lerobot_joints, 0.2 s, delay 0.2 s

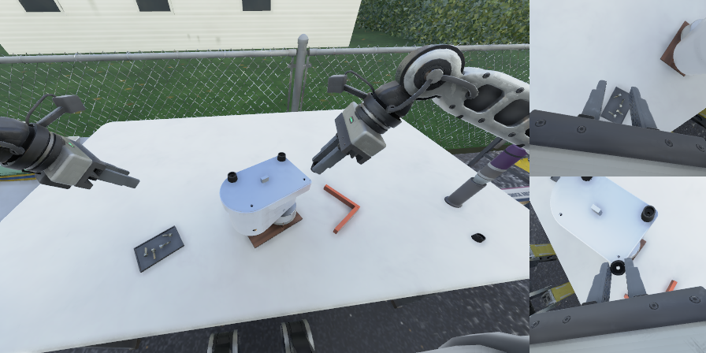R joints 75 63 -62 121 -80 77 -17, 396 -161 244, 15 48 -87, 96 -29 0, 21. L joints 79 79 -71 123 -89 68 2, 421 257 223, 37 -33 -87, -67 -74 -1, 34. Torso joints 380. Base. Head -7 45. Camera 121 -10 496, 70 -8 -71, -12 -99 0
{"right_j1.pos": 75.1, "right_j2.pos": 63.4, "right_j3.pos": -61.8, "right_j4.pos": 121.4, "right_j5.pos": -79.6, "right_j6.pos": 77.4, "right_j7.pos": -16.6, "right_grip.pos": 19, "left_j1.pos": 78.7, "left_j2.pos": 78.9, "left_j3.pos": -71.3, "left_j4.pos": 123.5, "left_j5.pos": -88.9, "left_j6.pos": 67.6, "left_j7.pos": 2.4, "left_grip.pos": 31, "t1.pos": 380.2, "forward.pos": 0.0, "left.pos": 0.0, "turn_left.pos": 0.0, "pan.pos": -6.7, "tilt.pos": 45.1}

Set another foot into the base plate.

{"right_j1.pos": 74.3, "right_j2.pos": 62.4, "right_j3.pos": -62.5, "right_j4.pos": 121.4, "right_j5.pos": -81.2, "right_j6.pos": 76.4, "right_j7.pos": -16.0, "right_grip.pos": 0, "left_j1.pos": 78.7, "left_j2.pos": 79.0, "left_j3.pos": -71.3, "left_j4.pos": 123.4, "left_j5.pos": -88.8, "left_j6.pos": 67.4, "left_j7.pos": 2.3, "left_grip.pos": 31, "t1.pos": 380.2, "forward.pos": -0.1, "left.pos": 0.0, "turn_left.pos": 0.0, "pan.pos": -6.7, "tilt.pos": 45.1}
